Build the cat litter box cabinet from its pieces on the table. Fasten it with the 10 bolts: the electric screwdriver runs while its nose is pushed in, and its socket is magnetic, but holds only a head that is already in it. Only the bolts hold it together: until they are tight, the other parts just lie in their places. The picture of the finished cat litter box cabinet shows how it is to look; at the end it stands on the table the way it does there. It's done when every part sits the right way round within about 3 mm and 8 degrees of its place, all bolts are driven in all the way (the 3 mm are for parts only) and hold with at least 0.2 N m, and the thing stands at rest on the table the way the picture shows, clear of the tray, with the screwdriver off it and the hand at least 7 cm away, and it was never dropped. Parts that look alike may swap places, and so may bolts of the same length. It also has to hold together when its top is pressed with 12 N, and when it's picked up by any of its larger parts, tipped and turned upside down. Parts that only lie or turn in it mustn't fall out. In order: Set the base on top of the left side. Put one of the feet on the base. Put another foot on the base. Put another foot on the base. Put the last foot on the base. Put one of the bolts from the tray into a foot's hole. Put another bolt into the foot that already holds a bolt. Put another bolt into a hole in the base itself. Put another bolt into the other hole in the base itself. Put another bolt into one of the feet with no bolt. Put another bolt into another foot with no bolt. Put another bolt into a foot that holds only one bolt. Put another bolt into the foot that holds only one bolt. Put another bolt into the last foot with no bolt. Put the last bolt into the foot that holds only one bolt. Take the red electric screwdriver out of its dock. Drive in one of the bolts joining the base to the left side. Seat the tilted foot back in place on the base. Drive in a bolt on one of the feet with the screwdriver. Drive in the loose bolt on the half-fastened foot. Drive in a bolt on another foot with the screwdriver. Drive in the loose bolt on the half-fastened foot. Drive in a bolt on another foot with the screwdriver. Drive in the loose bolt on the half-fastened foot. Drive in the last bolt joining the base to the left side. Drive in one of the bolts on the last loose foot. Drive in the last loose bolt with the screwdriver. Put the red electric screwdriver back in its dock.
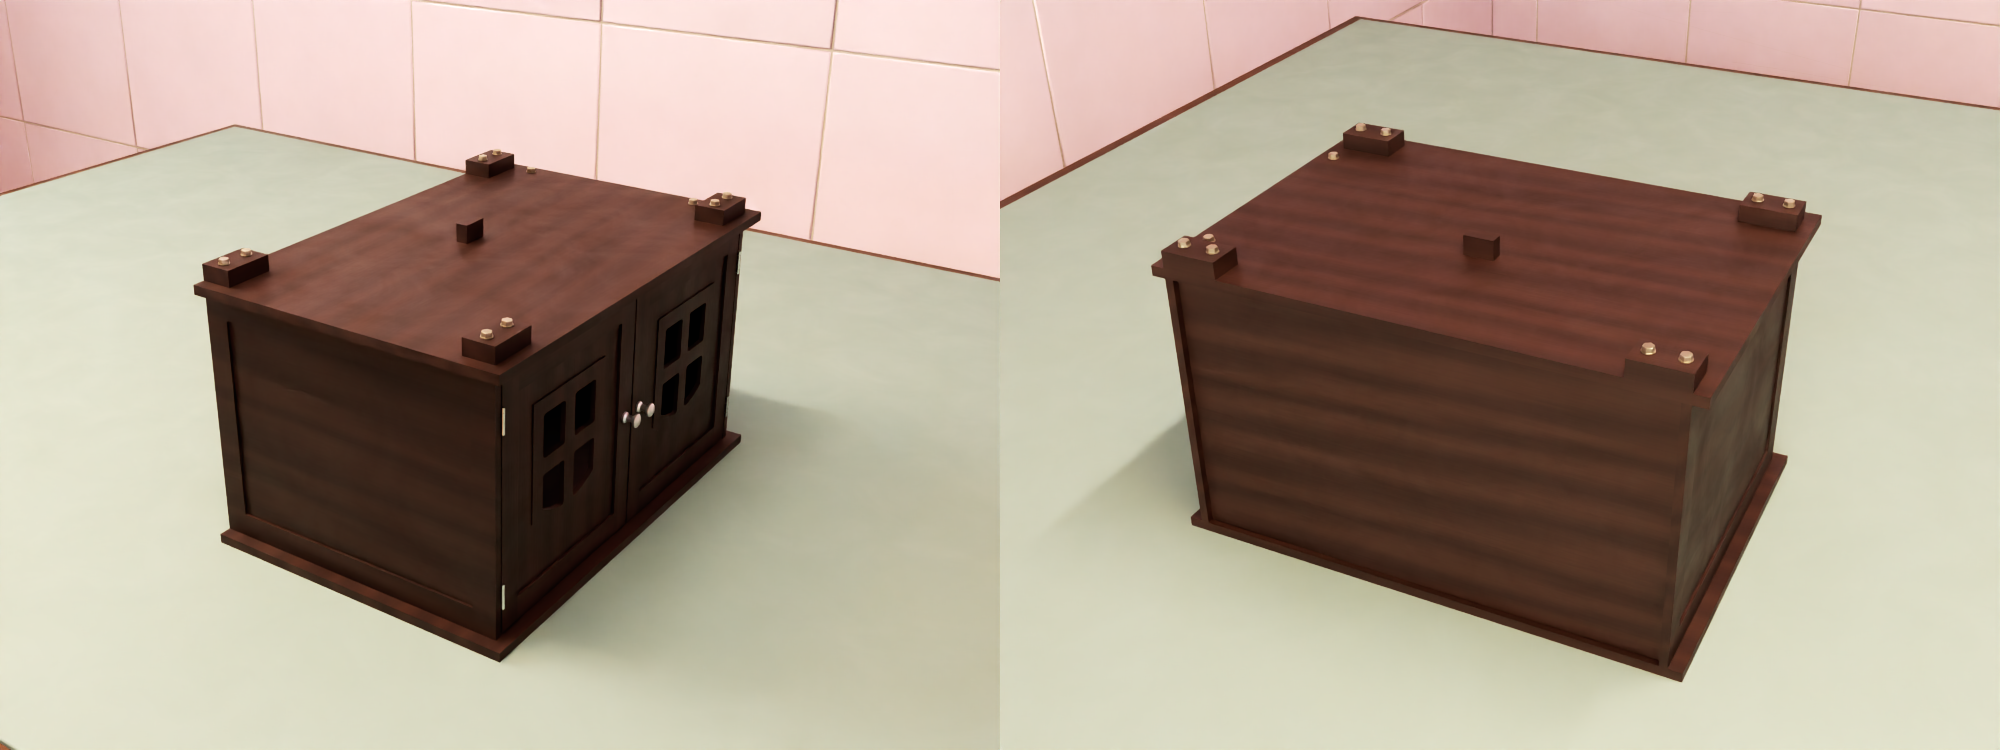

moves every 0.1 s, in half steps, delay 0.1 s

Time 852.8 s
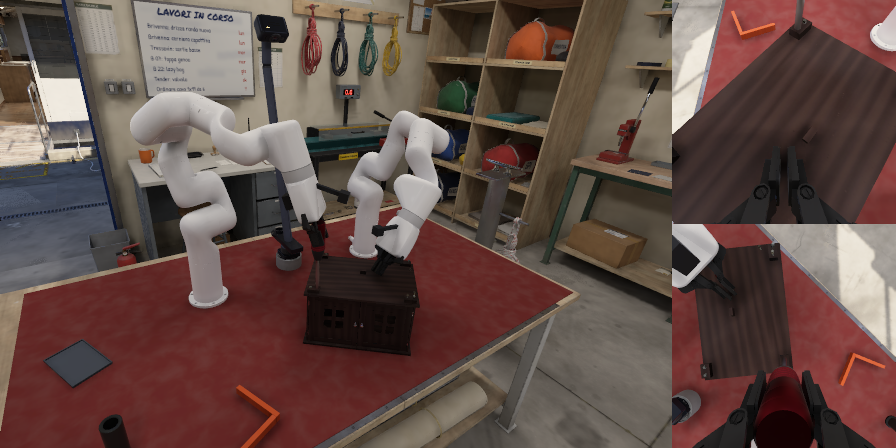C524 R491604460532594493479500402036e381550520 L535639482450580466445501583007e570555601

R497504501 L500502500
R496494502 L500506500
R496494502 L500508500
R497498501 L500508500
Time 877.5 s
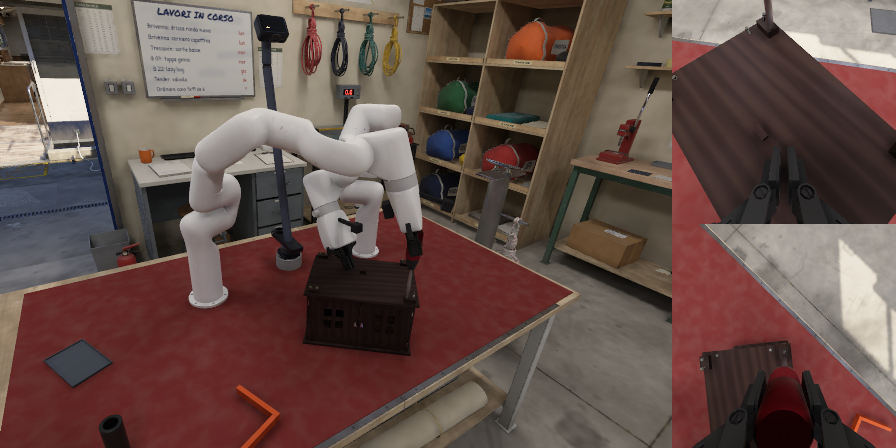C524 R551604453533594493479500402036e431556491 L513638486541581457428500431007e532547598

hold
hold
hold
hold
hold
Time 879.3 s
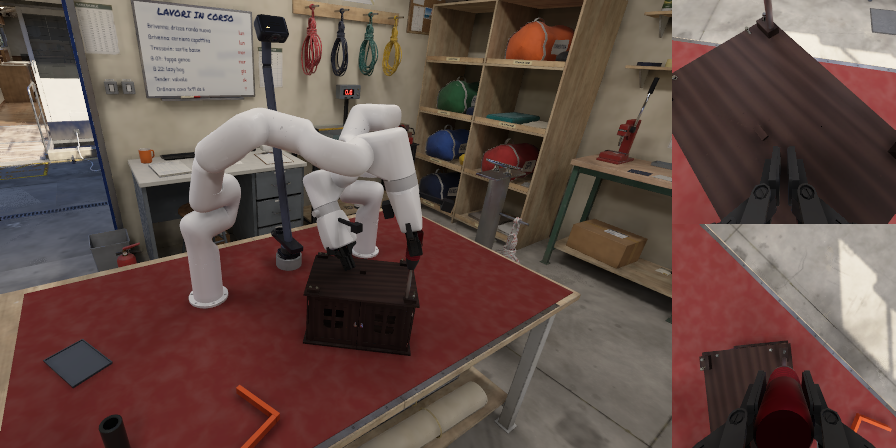C524 R551604453533594493479500402036e431556491 L513638486541581457428500431007e532547598

hold
hold
hold
hold
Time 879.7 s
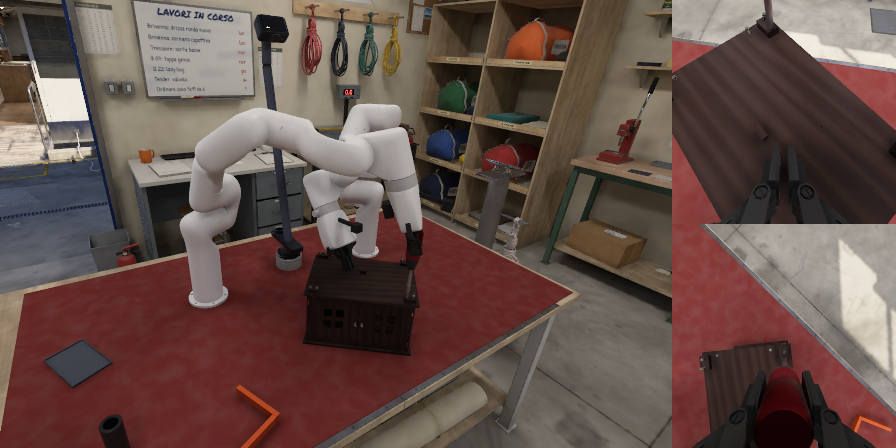C524 R551604453533594493479500402036e431556491 L513638486541581457428500431007e532547598

hold
hold
hold
hold
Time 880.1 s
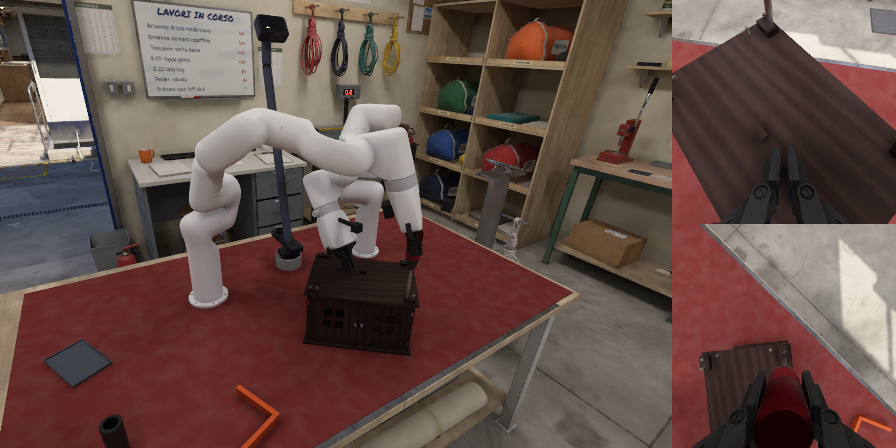C524 R551604453533594493479500402036e431556491 L513638486541581457428500431007e532547598

hold
hold
hold
hold
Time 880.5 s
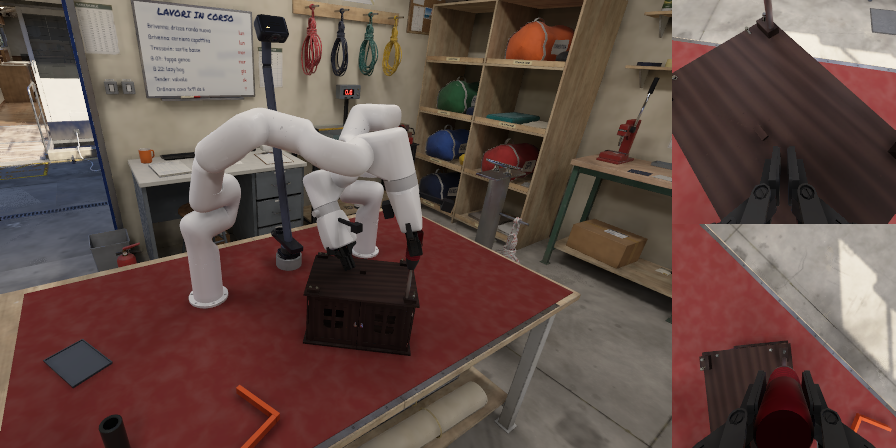C524 R551604453533594493479500402036e431556491 L513638486541581457428500431007e532547598

hold
hold
hold
hold
hold
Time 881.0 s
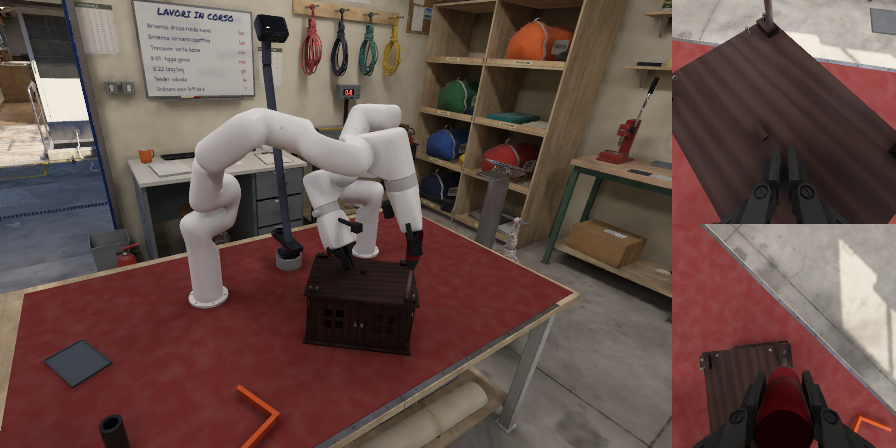C524 R551604453533594493479500402036e431556491 L513638486541581457428500431007e532547598

hold
hold
hold
hold
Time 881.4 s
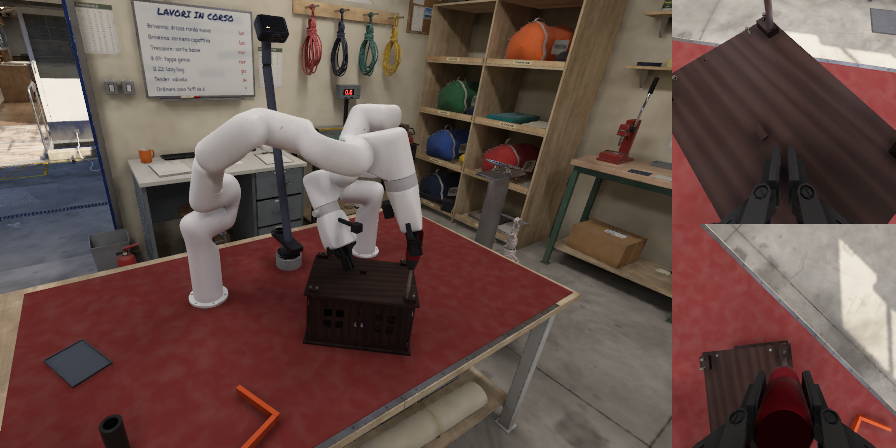C524 R551604453533594493479500402036e431556491 L513638486541581457428500431007e532547598

hold
hold
hold
hold
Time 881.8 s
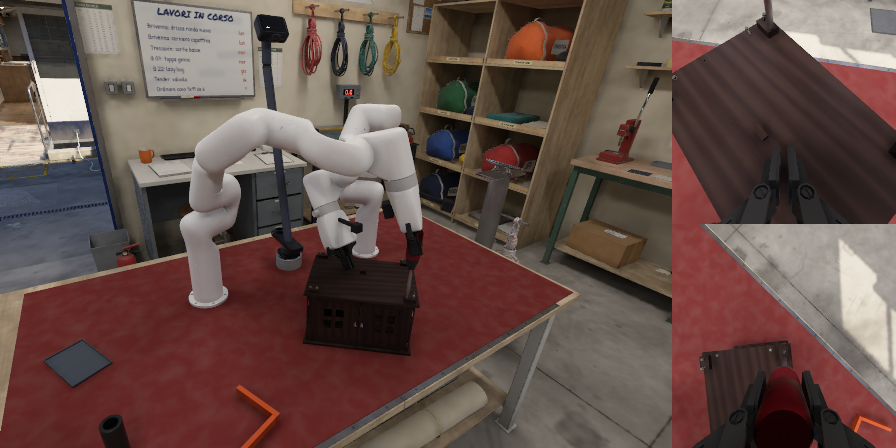C524 R551604453533594493479500402036e431556491 L513638486541581457428500431007e532547598

hold
hold
hold
hold
hold
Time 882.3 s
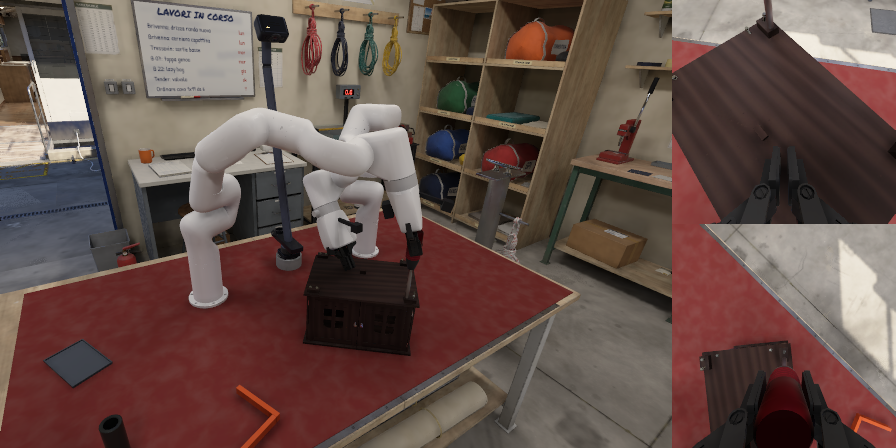C524 R551604453533594493479500402036e431556491 L513638486541581457428500431007e532547598

hold
hold
hold
hold
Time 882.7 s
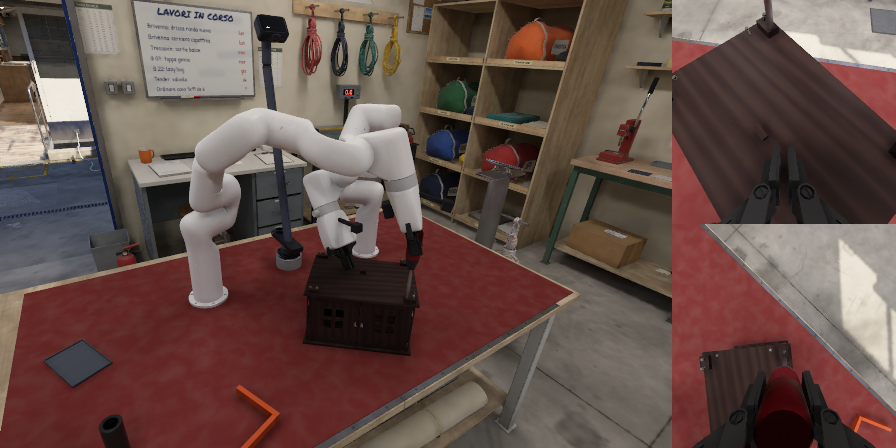C524 R551604453533594493479500402036e431556491 L513638486541581457428500431007e532547598

hold
hold
R498518499 L500502500
R498510499 L500506500
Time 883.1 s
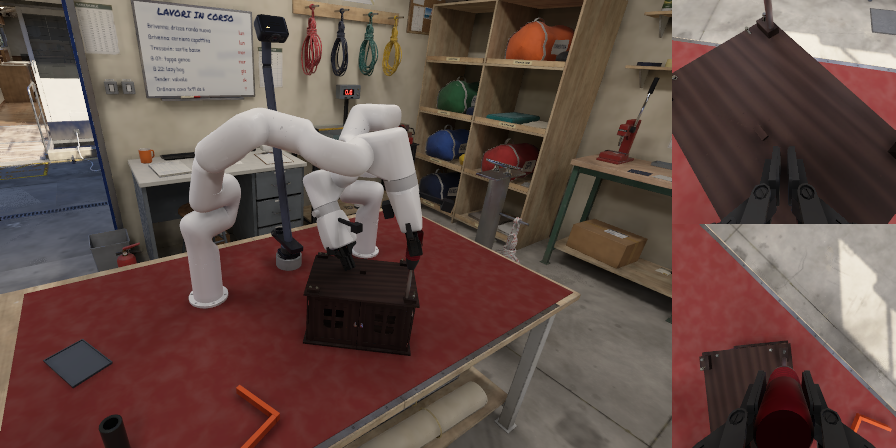C524 R552603453533594493479500402036e431556491 L513638486541581457428500431007e532547598

R498504499 L500512500
R498504499 L500512500
L500510500
L500510500
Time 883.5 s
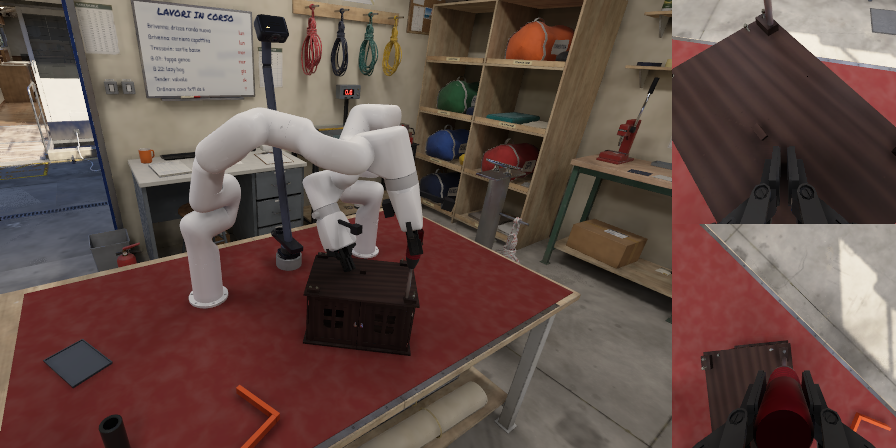C524 R552603453532594493479500402036e431556491 L513640486541581457427500431007e532547597

R497506501 L500512500
R497498501
R497488501 L503514499
R500474500
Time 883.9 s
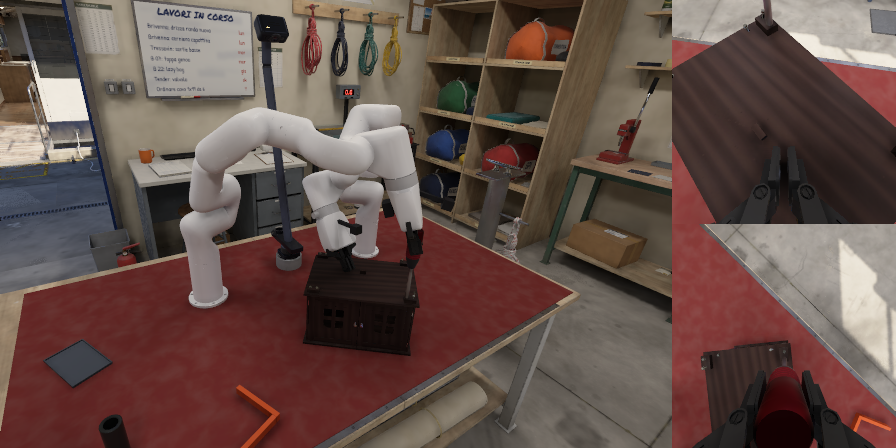C524 R552603453532594493479500402036e431556491 L513640485541581457427500431007e532547597

R500460500
R509466501
R522494500 L502512501
R520510499 L503506499
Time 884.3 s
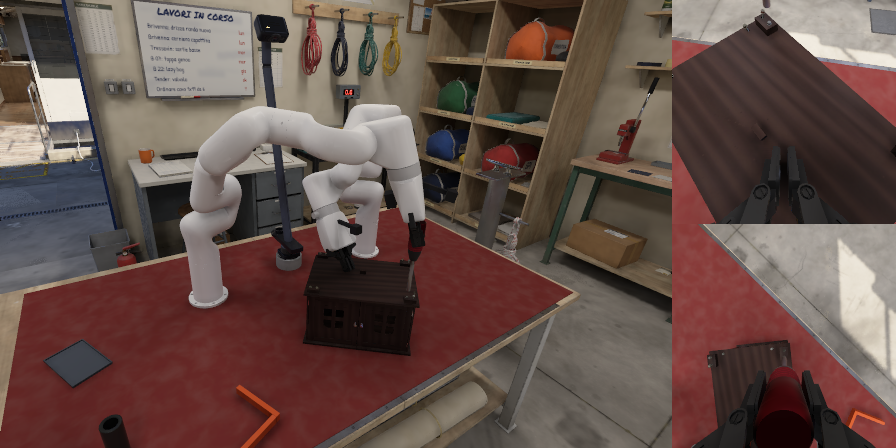C524 R553598453531595494479500402036e434558489 L513640485541581457427500431007e532547597

L503498499
L502496501
hold
hold
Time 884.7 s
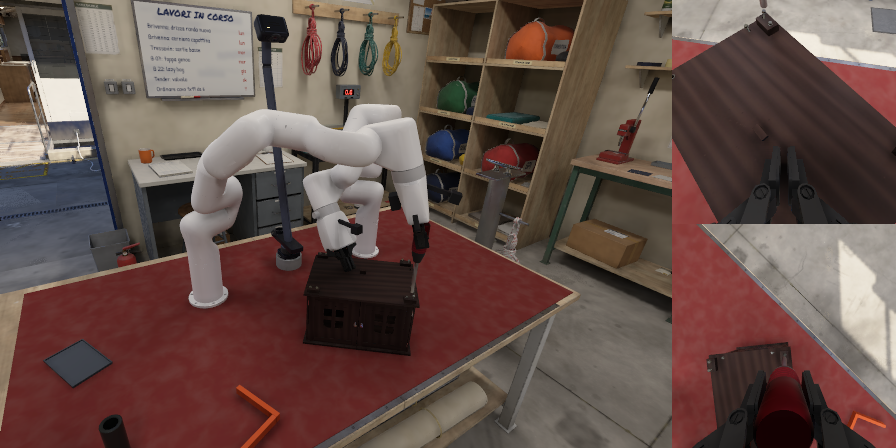C524 R555599453531595493479500402036e435559489 L513639486541581457428500431007e532547597

hold
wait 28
R500498500
R504500498
R507502497
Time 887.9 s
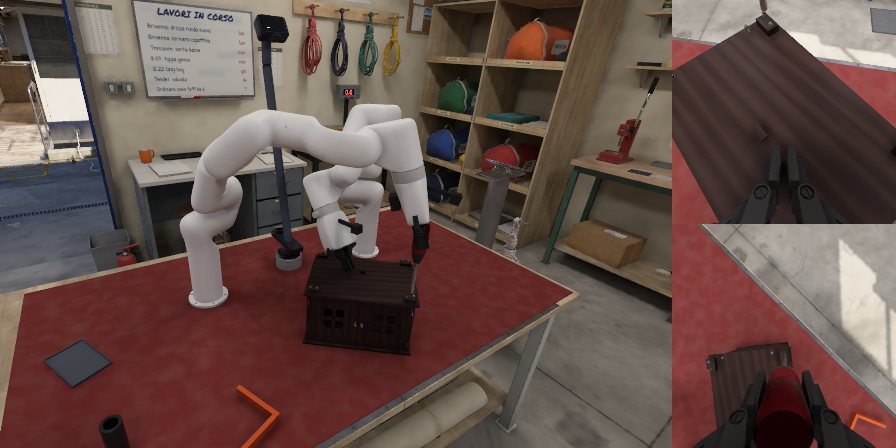C524 R555599453531595493479500402036e435559489 L513639486541581457428500431007e532547597

R507506497
R506504499
R503502499
R500504500
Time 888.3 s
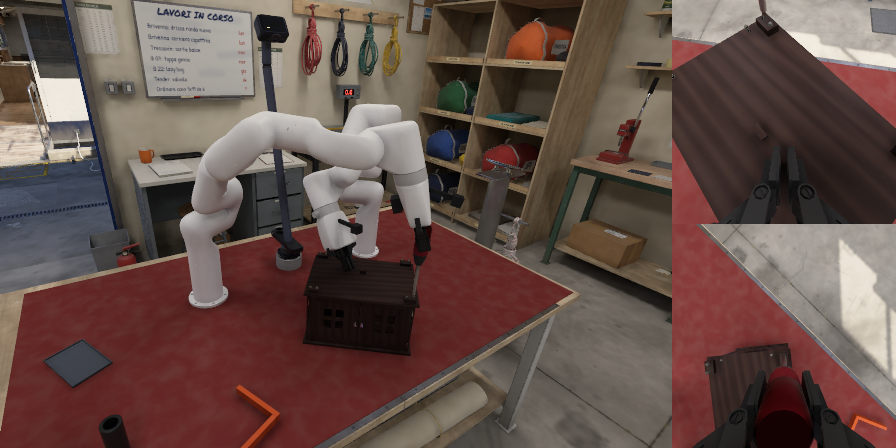C524 R556600452531595493479500402036e436560489 L513639486541581457428500431007e532547597

R500504500
hold
R501502503
hold
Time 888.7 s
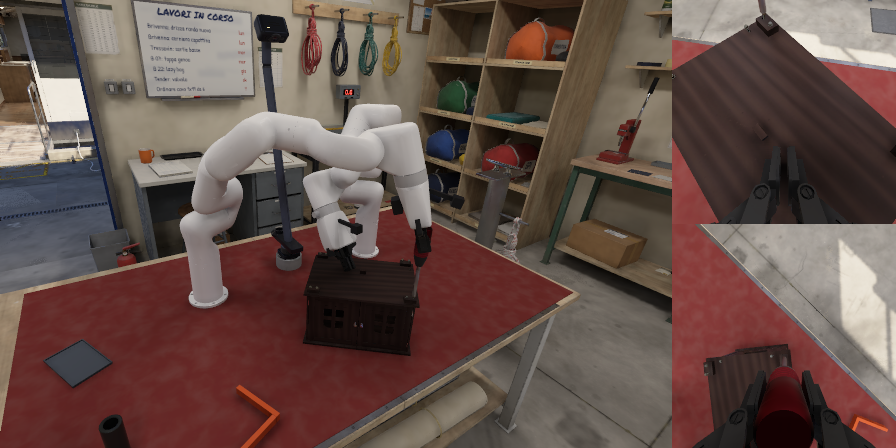C524 R556601452531595493479500402036e436560489 L513639486541581457428500431007e532547597

hold
hold
hold
hold
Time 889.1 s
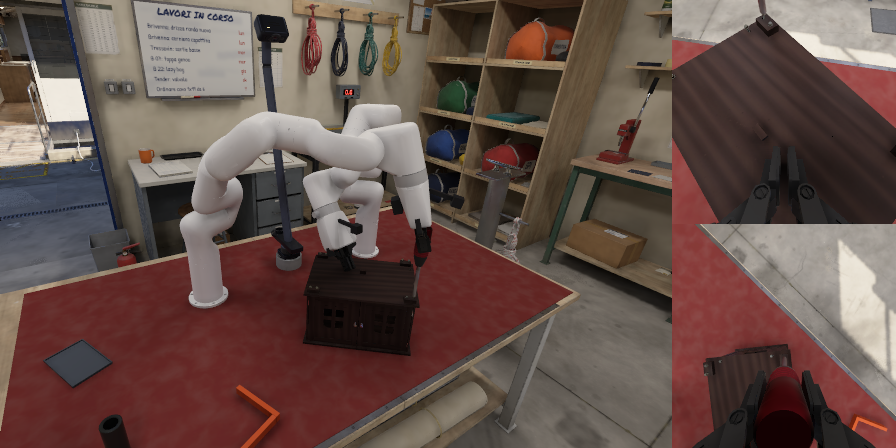C524 R556601453531595493479500402036e436559489 L513639486541581457428500431007e532547597

hold
hold
hold
hold
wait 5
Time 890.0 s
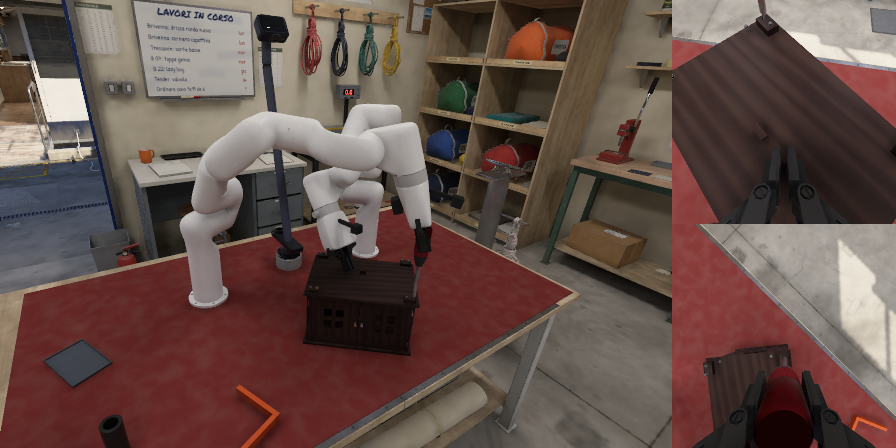C524 R556601453531595493479499402036e436559489 L513639486541581457428500431007e532547597

hold
hold
hold
R497500501
R496500499
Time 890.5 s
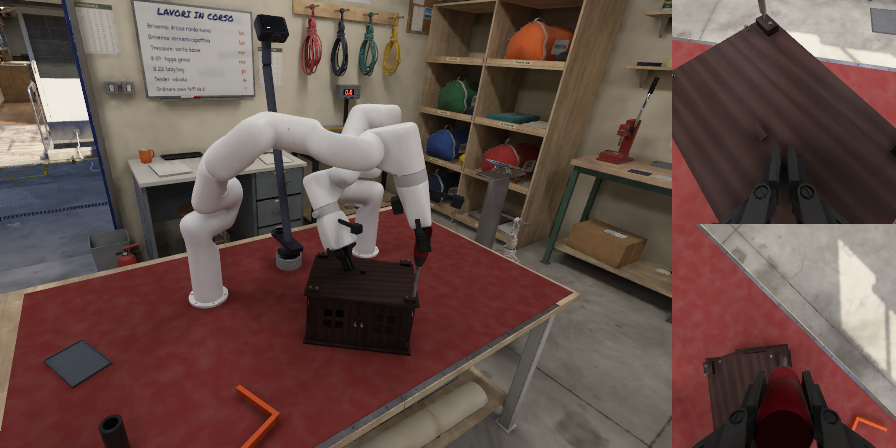C524 R556601453531595493479499402036e436559489 L513639486541581457428500431007e532547597

R497500498
R501500496
R502500497
hold
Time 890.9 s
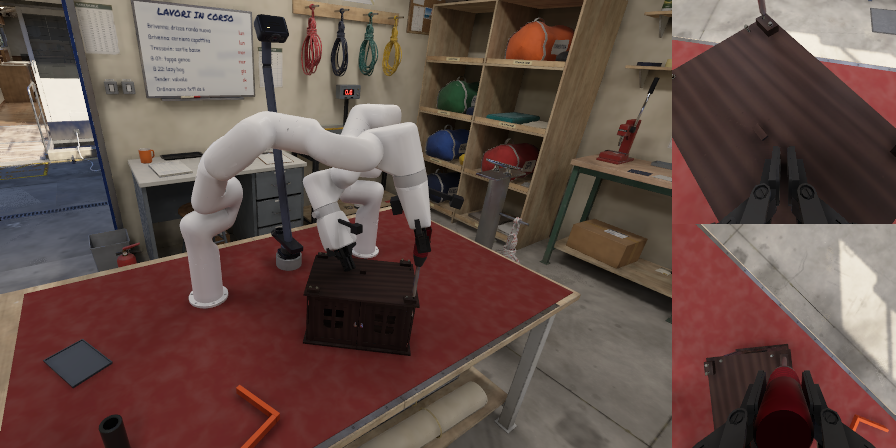C524 R556601452531595494479500402036e436560489 L513639486541581457428500431007e532547597

R503500499
hold
R500500500
hold
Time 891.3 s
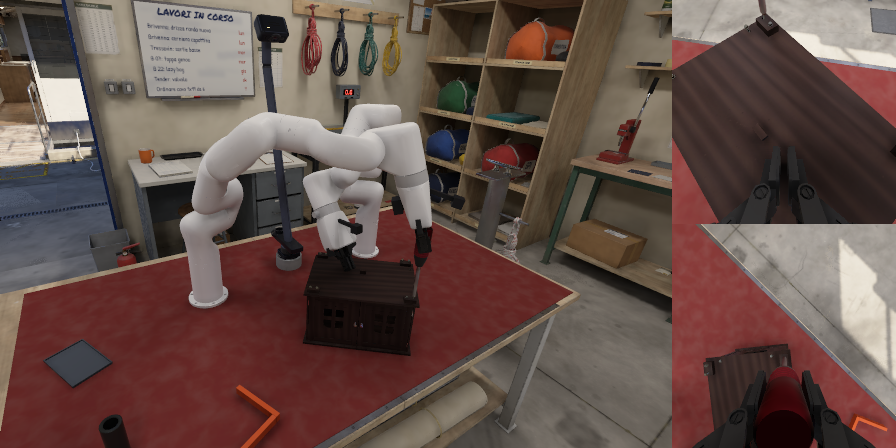C524 R556601452531595493479500402036e437560488 L513639486541581457428500431007e532547597

R499500502
R499500504
hold
hold
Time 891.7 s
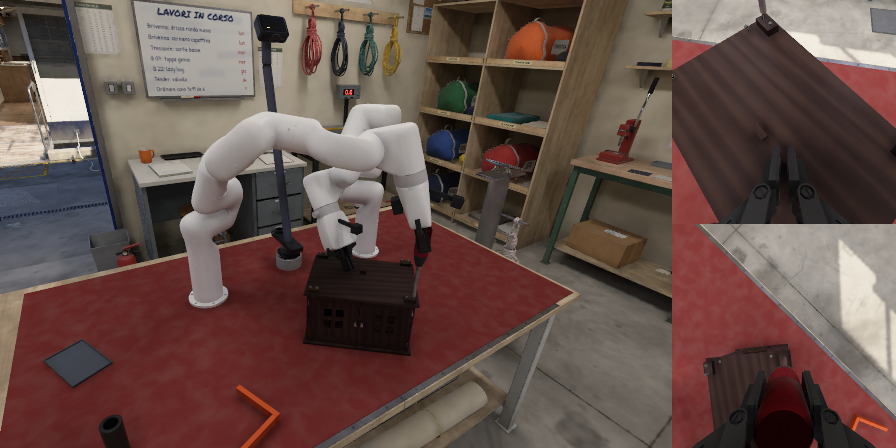C524 R556601453531595493479500402036e436559489 L513639486541581457428500431007e532547597

hold
hold
hold
hold
hold
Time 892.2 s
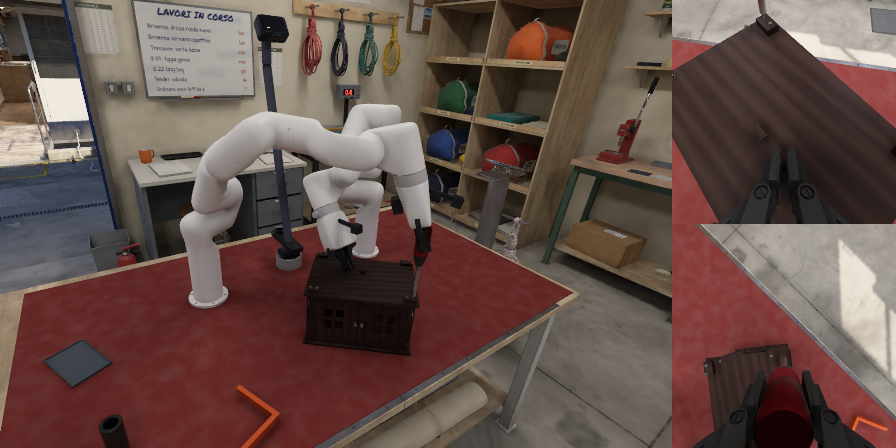C524 R556601453531595493479500402036e436559489 L513639486541581457428500431007e532547597

hold
hold
hold
hold
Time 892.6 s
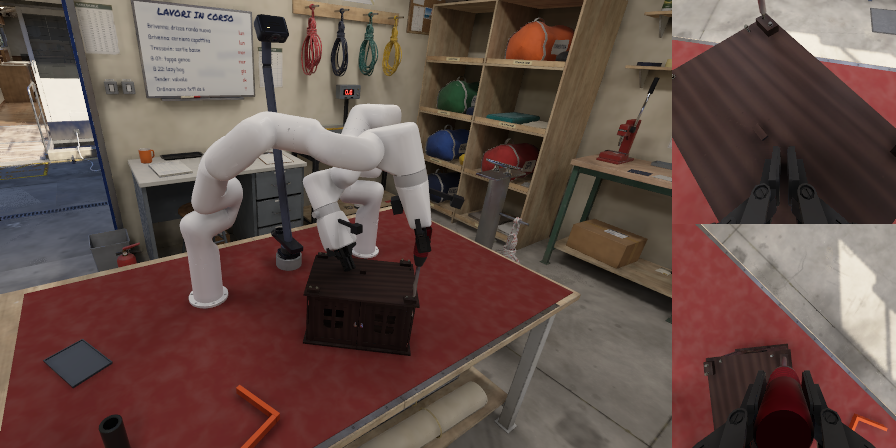C524 R556601453531595493479500402036e436559489 L513639486541581457428500431007e532547597

hold
hold
hold
hold
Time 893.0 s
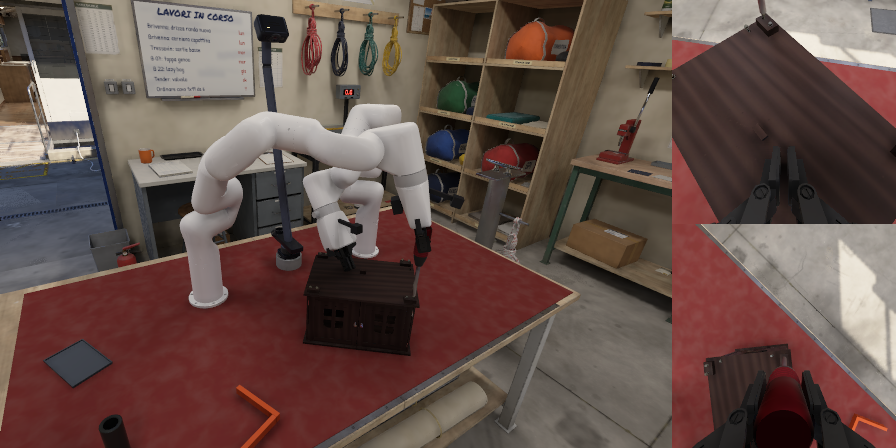C524 R556601453531595493479500402036e436559489 L513639486541581457428500431007e532547597

hold
R500504500
R500510500
R500516500
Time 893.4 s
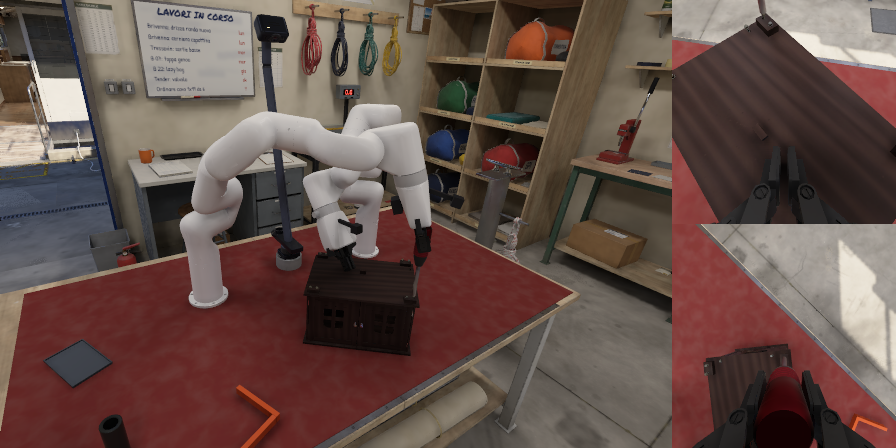C524 R556601453531595493479500402036e436559489 L513639486541581457428500431007e532547597

R500520500
R500518500
R500518500
hold
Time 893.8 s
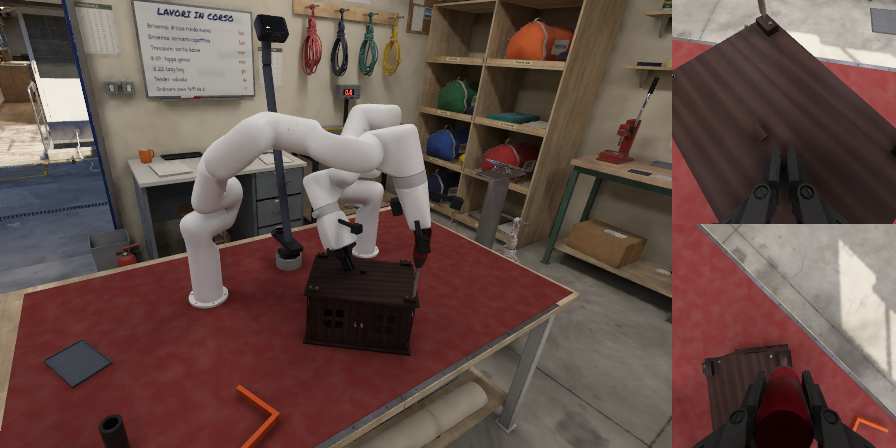C524 R556601453532595493479500402036e436559489 L513639486541581457428500431007e532547597

R498516499
hold
R498514499
hold
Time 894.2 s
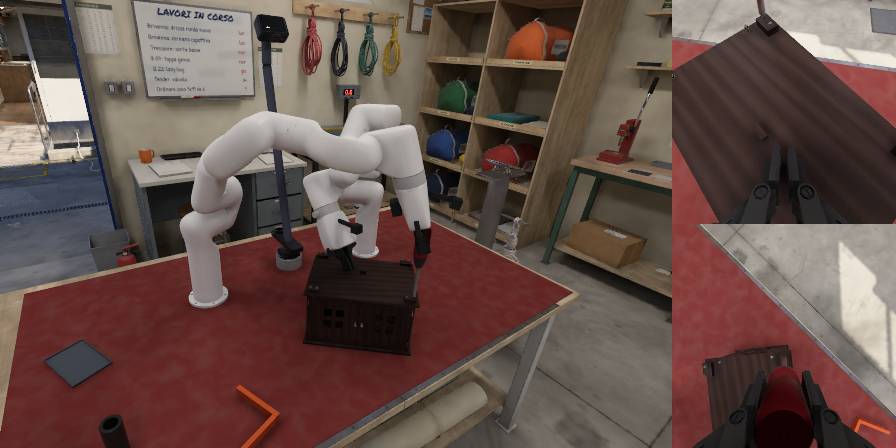C524 R556602453532594493479500402036e435559489 L513639486541581457428500431007e532547597

hold
R498514499
R498516499
hold
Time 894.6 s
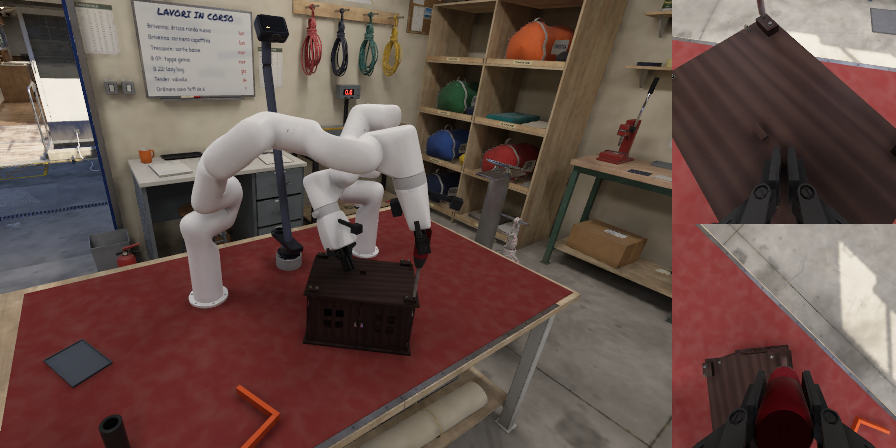C524 R556602453532594493479500402036e435559489 L513639486541581457428500431007e532547597

hold
hold
hold
hold
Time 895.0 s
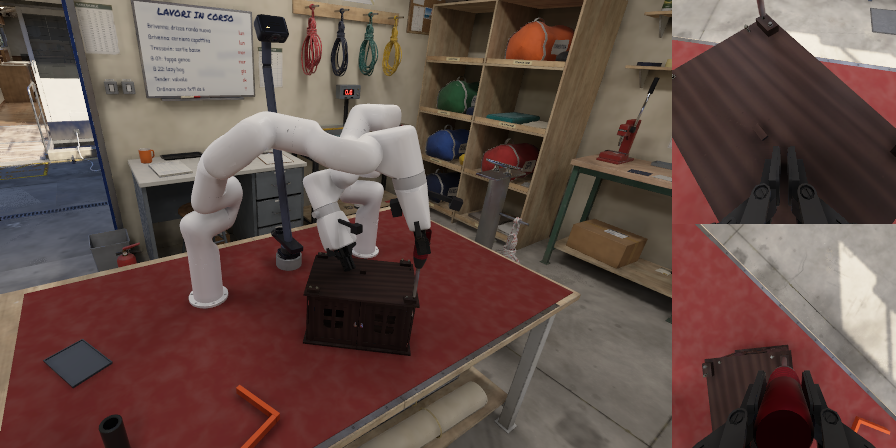C524 R556602453532594493479500402036e435559489 L513639486541581457428500431007e532547597

hold
hold
R498516499
hold
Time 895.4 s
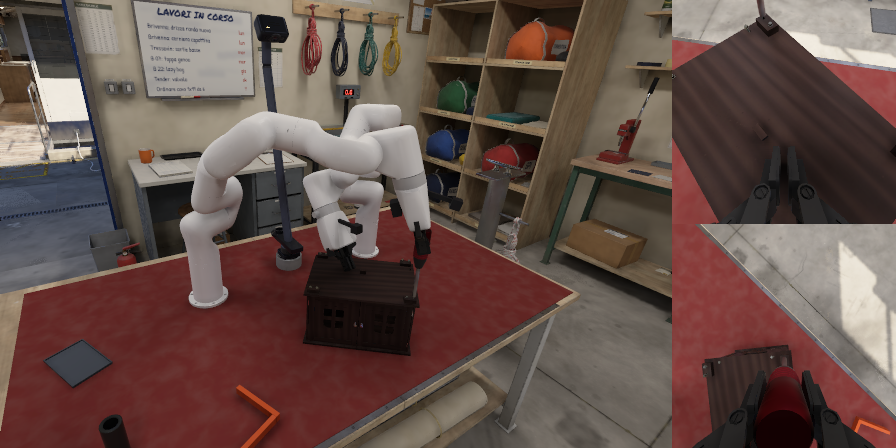C524 R556602453532594493479500402036e435559489 L513639486541581457428500431007e532547597

hold
hold
hold
hold
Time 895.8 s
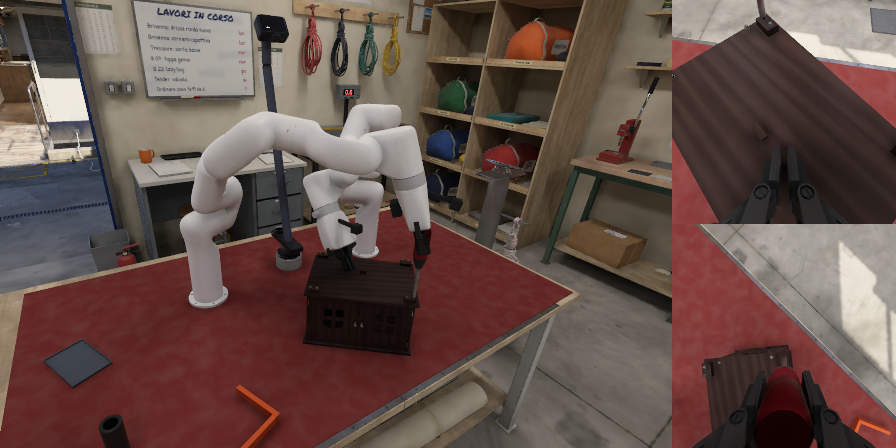C524 R556602453532594493479500402036e435559489 L513639486541581457428500431007e532547597

hold
hold
hold
R498516499
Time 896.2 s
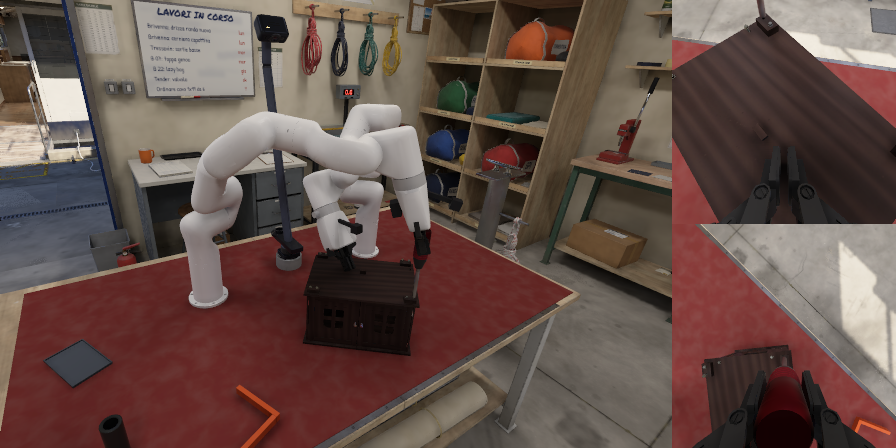C524 R556602453532594493479500402036e435559489 L513639486541581457428500431007e532547597

hold
hold
hold
hold
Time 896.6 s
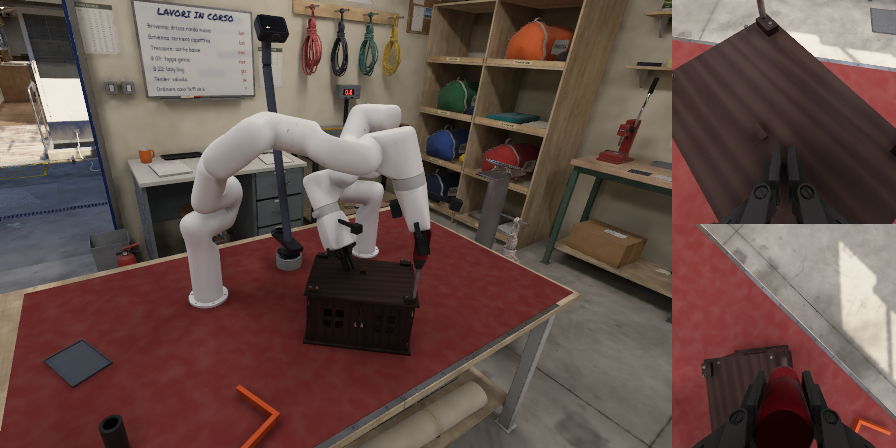C524 R556603453532594493479500402036e435559489 L513639486541581457428500431007e532547597

hold
hold
hold
R498516499
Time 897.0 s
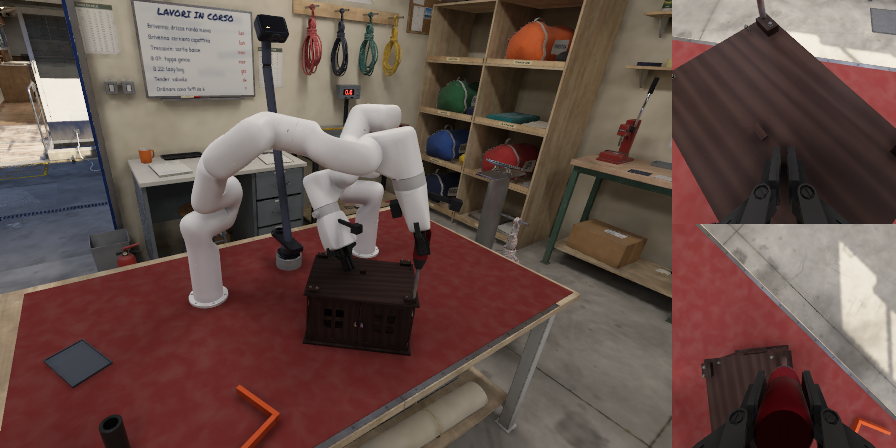C524 R556603453532594493479500402036e435559489 L513639486541581457428500431007e532547597

hold
hold
hold
hold
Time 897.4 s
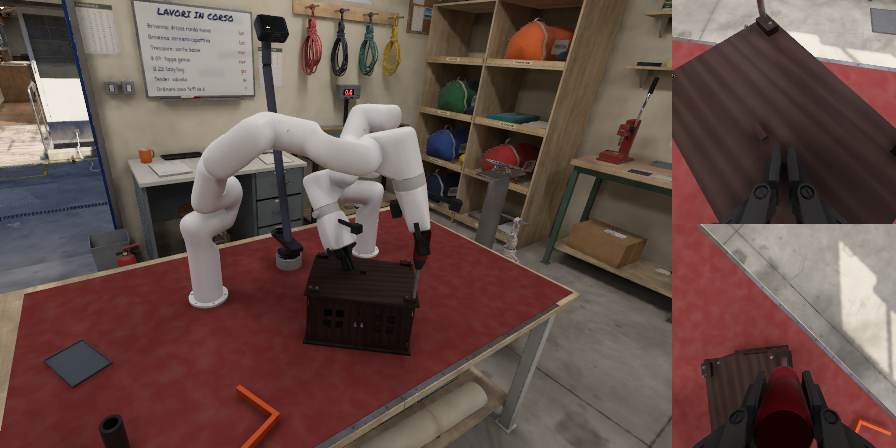C524 R556603453532594493479500402036e435559489 L513639486541581457428500431007e532547597

hold
R498516499
hold
hold
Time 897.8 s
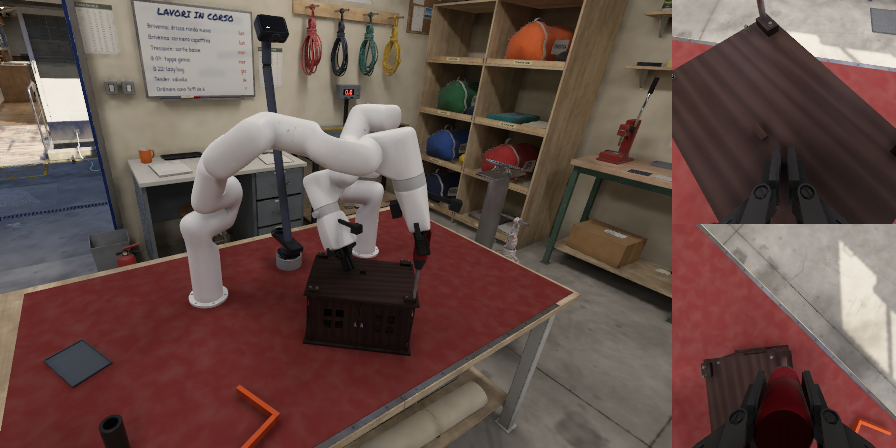C524 R556603453532594493479500402036e435559489 L513639486541581457428500431007e532547597

hold
hold
R498516499
hold
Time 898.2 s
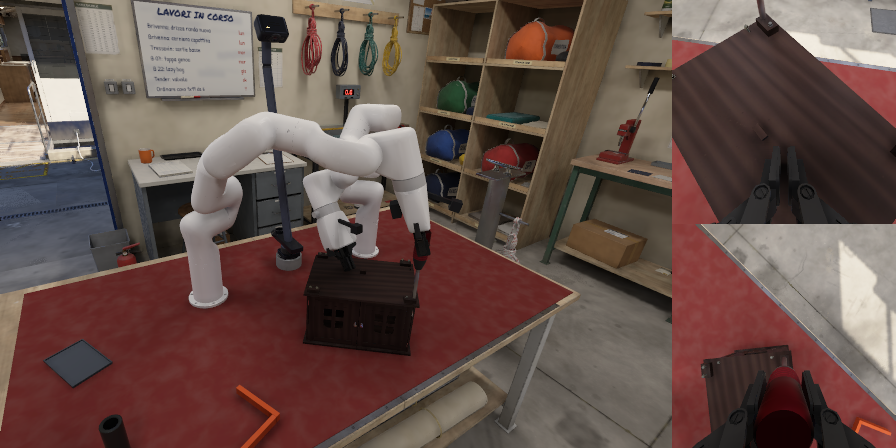C524 R556603453532594493479500402036e435559489 L513639486541581457428500431007e532547597

hold
hold
hold
hold
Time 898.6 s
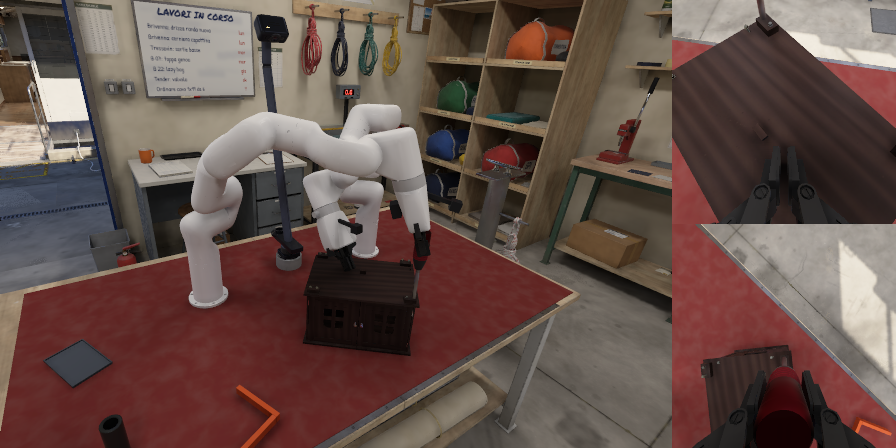C524 R556603453532594493479500402036e435559489 L513639486541581457428500431007e532547597

R498516499
hold
hold
hold
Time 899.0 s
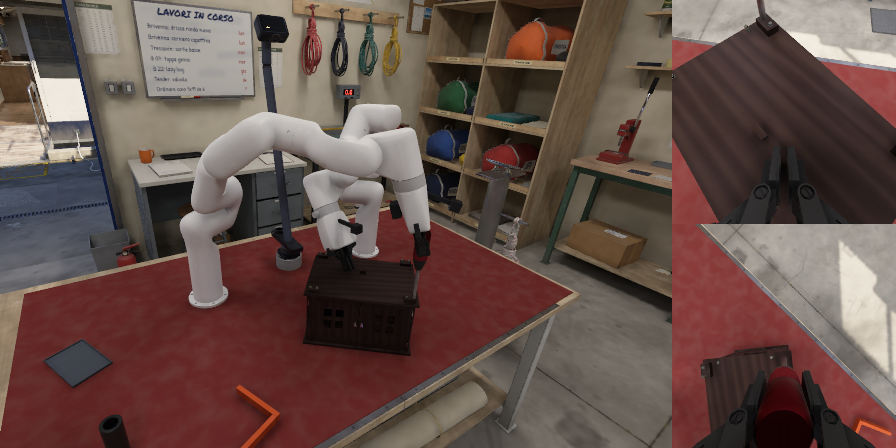C524 R556603453532594493479500402036e435559489 L513639486541581457428500431007e532547597

R498516499
hold
hold
hold
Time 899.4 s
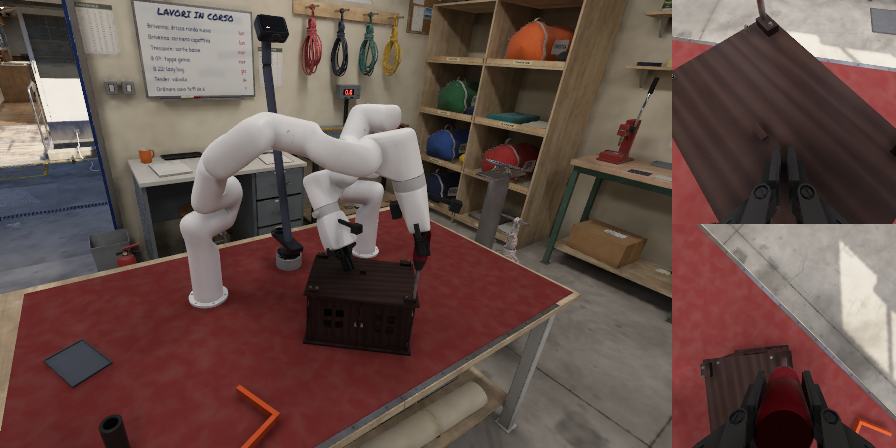C524 R556603453532594493479500402036e435559489 L513639486541581457428500431007e532547597

hold
hold
hold
hold
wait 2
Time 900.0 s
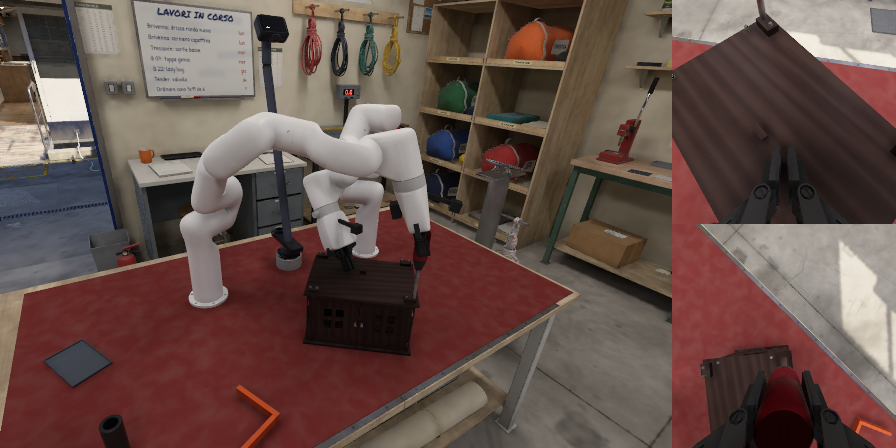C524 R556603453532594493479500402036e435559489 L513639486541581457428500431007e532547597

hold
Re501504491
hold
hold
